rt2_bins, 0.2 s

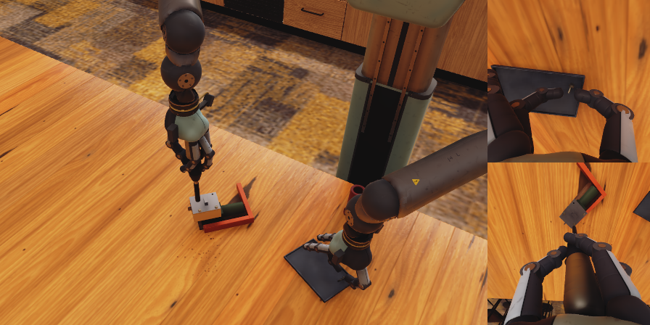R 572 -254 994, 0 -2 -100, -11 99 -2, 25, tips 0 -9 144, 23 2 146, 0 34 146, -23 -1 145. L 513 127 779, -2 -5 -100, 36 93 -5, 15, tips 0 17 129, 23 -102 129, 0 -16 131, -23 -103 129. Base. Camera 1121 245 1679, -61 -39 -69, -54 84 0

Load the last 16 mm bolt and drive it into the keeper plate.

0 128 128 128 128 128 128 234 128 128 128 128 128 128 128 128 128 128 128 128 126 128 124 128 128 144 225 128 128 128 128 128 128 128 128 128 128 128 128 128 128 128
